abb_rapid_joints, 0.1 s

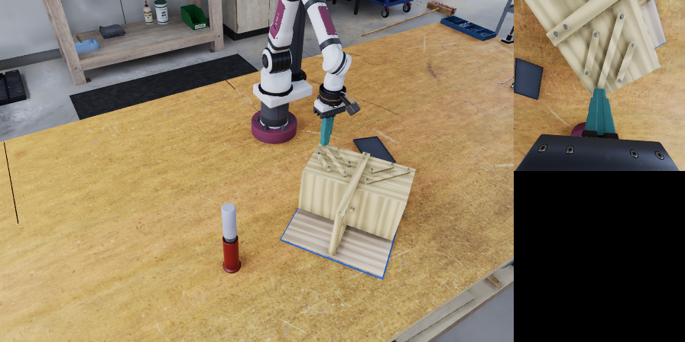R joints 7 12 116 -16 61 158, 329 -40 187, 0 0 -100, -3 -100 0, 0. Camera 1007 -669 880, -64 38 -67, 50 86 1
MoveAbsJ [7.0,11.9,115.8,-16.4,61.1,158.4], vmax, fine, tool0;
g_MoveTo 0.0;

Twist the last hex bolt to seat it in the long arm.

MoveAbsJ [7.0,12.0,115.9,-16.3,60.8,163.0], vmax, fine, tool0;
g_MoveTo 0.3;
